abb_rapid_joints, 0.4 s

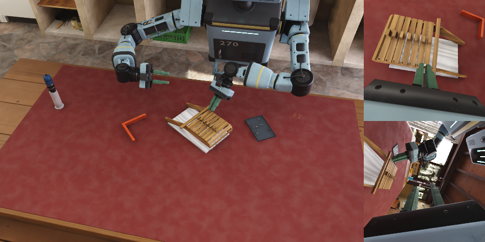R joints 59 71 -33 96 -16 74 -30, 454 -297 262, 0 100 0, -50 0 86, 30. L joints 103 12 -95 117 -146 78 -107, 443 -83 98, 52 -35 -78, -59 -81 -3, 6. Torso joints 390. Base. Camera 1567 51 1241, -65 -17 -74, -21 98 -3
T_ROB_R: MoveAbsJ [58.6,71.3,-33.1,96.1,-16.3,74.0,-29.7], vmax, fine, tool0;
T_ROB_R: g_MoveTo 29.7;
T_ROB_L: MoveAbsJ [102.9,12.2,-95.1,116.8,-145.8,77.7,-106.8], vmax, fine, tool0;
T_ROB_L: g_MoveTo 6.0;
Set_torso [389.9];
Set_base [0.0,0.0,0.0];

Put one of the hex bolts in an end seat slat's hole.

T_ROB_L: MoveAbsJ [102.7,12.1,-95.3,116.8,-146.1,77.7,-106.6], vmax, fine, tool0;
T_ROB_L: g_MoveTo 0.0;
Set_base [0.0,-0.2,0.0];
